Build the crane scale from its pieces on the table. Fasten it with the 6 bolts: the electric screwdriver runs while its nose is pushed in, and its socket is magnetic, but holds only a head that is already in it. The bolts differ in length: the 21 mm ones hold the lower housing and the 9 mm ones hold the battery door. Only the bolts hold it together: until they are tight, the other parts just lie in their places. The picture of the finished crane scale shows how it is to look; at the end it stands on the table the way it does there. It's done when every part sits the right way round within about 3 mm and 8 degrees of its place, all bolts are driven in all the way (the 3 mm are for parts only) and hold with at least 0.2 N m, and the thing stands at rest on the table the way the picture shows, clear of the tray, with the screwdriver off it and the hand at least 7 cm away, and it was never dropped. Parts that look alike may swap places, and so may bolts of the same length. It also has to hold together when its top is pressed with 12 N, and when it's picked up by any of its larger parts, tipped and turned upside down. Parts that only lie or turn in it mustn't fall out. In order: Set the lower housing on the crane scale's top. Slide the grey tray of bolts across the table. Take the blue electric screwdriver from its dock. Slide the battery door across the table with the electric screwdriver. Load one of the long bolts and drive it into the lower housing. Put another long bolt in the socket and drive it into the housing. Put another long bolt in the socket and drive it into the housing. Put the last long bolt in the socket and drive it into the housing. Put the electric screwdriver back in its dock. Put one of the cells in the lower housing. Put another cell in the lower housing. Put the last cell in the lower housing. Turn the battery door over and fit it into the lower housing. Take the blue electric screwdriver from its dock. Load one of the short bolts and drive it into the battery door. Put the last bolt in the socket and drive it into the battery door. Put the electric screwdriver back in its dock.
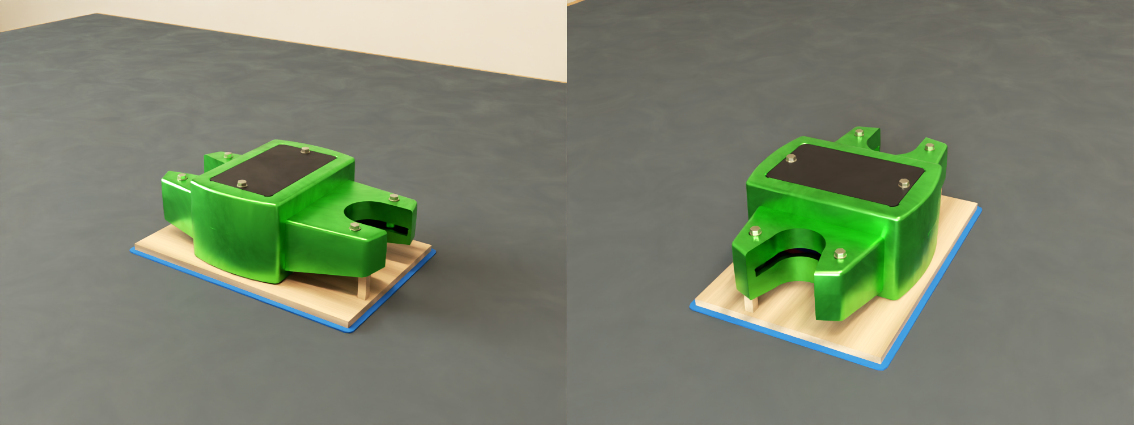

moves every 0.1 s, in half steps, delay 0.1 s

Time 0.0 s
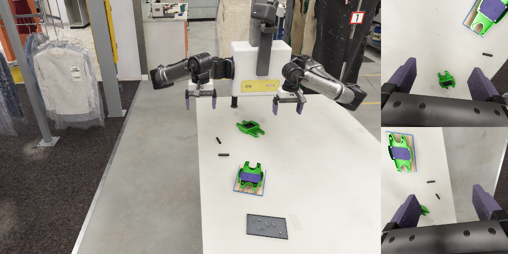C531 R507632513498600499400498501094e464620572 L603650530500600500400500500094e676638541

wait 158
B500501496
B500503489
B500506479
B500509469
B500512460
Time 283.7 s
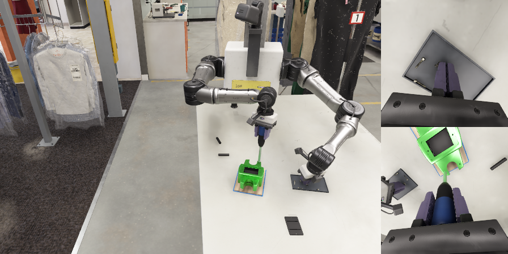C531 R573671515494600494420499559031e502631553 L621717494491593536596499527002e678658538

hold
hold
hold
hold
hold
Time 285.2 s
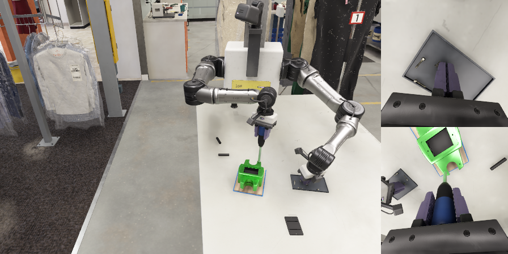C531 R573671515495600495420499559031e502631553 L621717494491593536596499527002e678658538

hold
hold
hold
hold
hold
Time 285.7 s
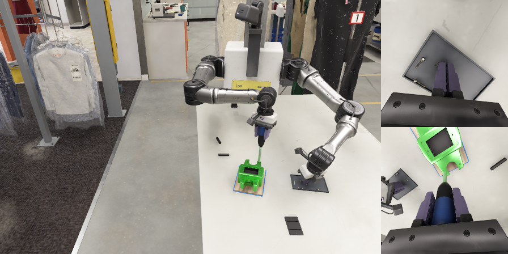C531 R573671515495600494420499559031e502631553 L621717494491593536596499527002e678658538

hold
hold
hold
hold
hold
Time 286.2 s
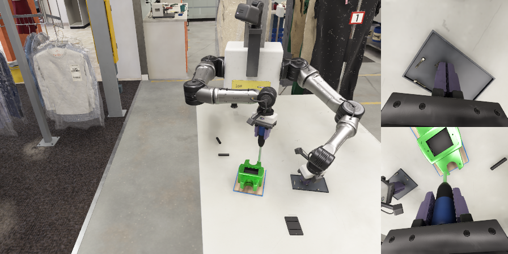C531 R573671515494600494420499559031e502631553 L621717494491593536596499527002e678658538

hold
hold
hold
hold
hold
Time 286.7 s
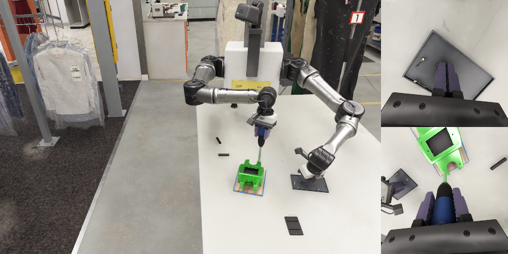C531 R573671515494600494420499559031e502631553 L621717494491593536596499527002e678658538

hold
hold
hold
hold
hold
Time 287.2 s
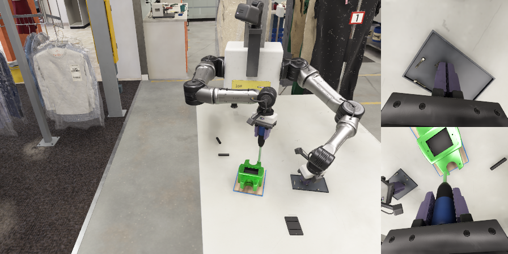C531 R573671515494600495420499559031e502631553 L621717494491593536596499527002e678658538

hold
hold
hold
hold
hold
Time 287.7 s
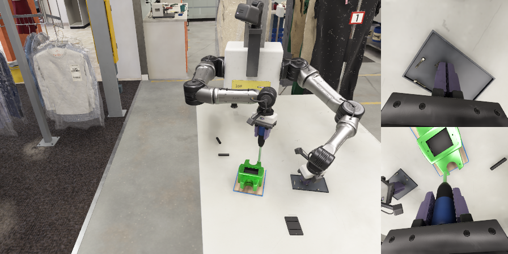C531 R573671515494600494420499559031e502631553 L621717494491593536596499527002e678658538

hold
hold
hold
hold
hold
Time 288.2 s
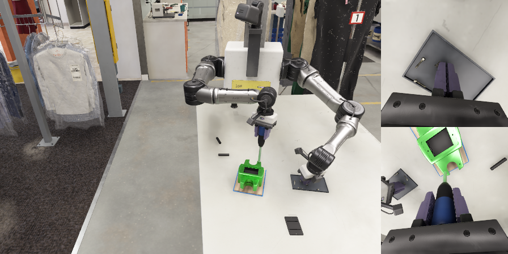C531 R573671515494600494420499559031e502631553 L621717494491593536596499527002e678658538

hold
hold
hold
R502506502
R504502500502500500500
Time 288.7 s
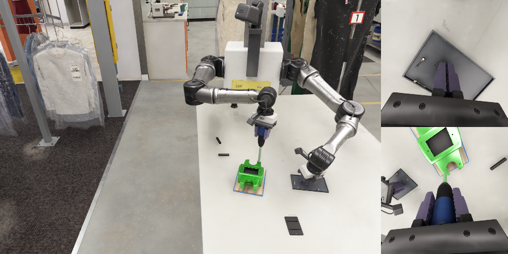C531 R573671515495600494420499559031e502631553 L621717494491593536596499527002e678658538

R504502500
R500504498504500498500
R500504500
R500504504
R504504508500500500500
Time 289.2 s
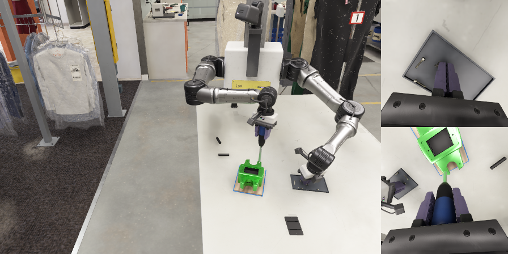C531 R573671515495600496420498560031e503631553 L621717494491593536596499527002e678658538

R504506508
hold
hold
hold
hold
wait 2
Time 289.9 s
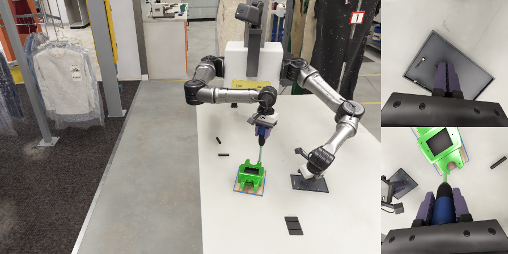C531 R574671516494600495420499560031e503631553 L621717494491593536596499527002e678658538

hold
hold
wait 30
R500504504
R498502504
R498500502
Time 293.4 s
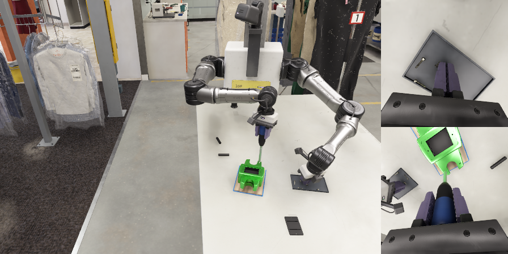C531 R574671516495600495420499560031e503631553 L621717494491593536596499527002e678658538

R498500502
R498500504
hold
hold
hold
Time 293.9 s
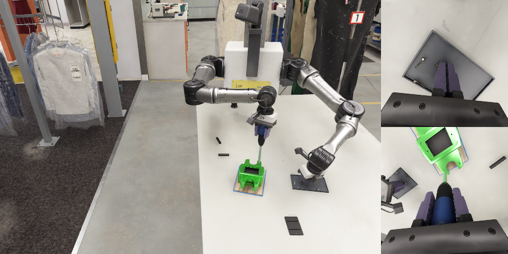C531 R573670516495600495420499560031e502631553 L621717494491593536596499527002e678658538

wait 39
R500502502
R500506500
R498508500
R498508502
hold
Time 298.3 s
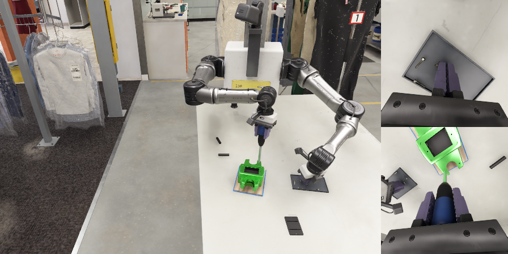C531 R573671516495600496420499560031e502632553 L621717494491593536596499527002e678658538

hold
R498508502
hold
hold
hold
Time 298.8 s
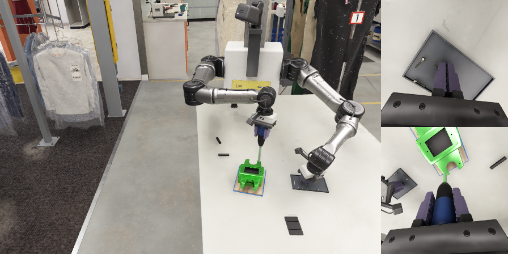C531 R573671516495600495420499560031e502632553 L621717494491593536596499527002e678658538

hold
hold
hold
hold
Re508548500
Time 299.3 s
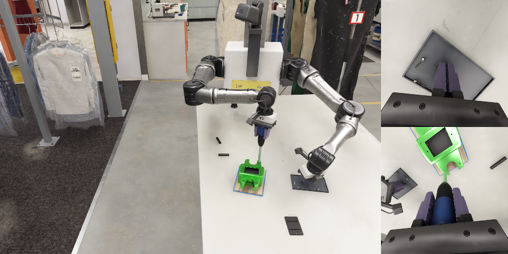C531 R573671516495600495420499560031e502632553 L621717494491593536596499527002e678658538

hold
hold
hold
hold
hold
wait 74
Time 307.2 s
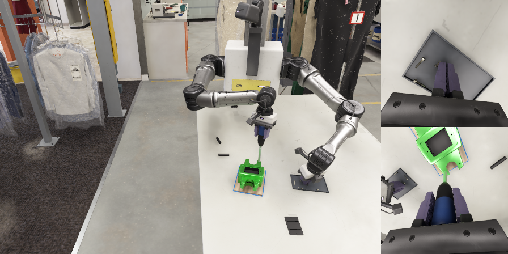C531 R573671516495600495420499560031e503637553 L621717494491593536596499527002e678657538

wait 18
L500500502
L500484502
L500460502
L486446494496492500500
L466448486492482498500
L440464477488468494500
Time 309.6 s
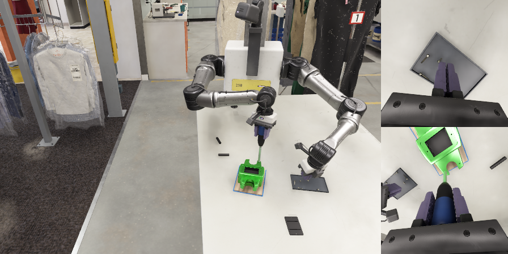C531 R573671516495600495420499560031e503637553 L620709493489594534595500531002e679654537

L420482469484458492500
L412496467482454490500
L412500467480452488500
L414500465480452486500
L412502465482454486500
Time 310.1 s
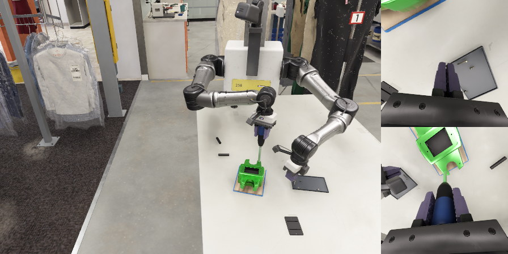C531 R573671516495600495420499560031e503638553 L599705485489598514576499565002e667652532

L412500467484454486500
L414500471486456484500
L430510479490464486500
L448524491494478490500
L468532502498490496500
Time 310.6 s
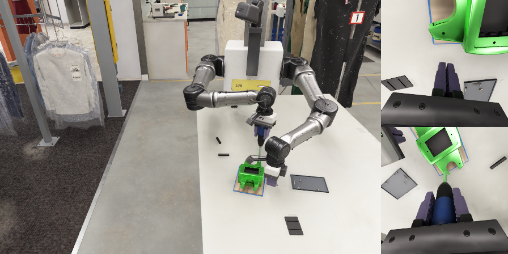C531 R573671516496600495420499560031e503638553 L578706477500600500547500588002e643650528

L478532508
L488524506
L496512504500500500500
L500502502
hold
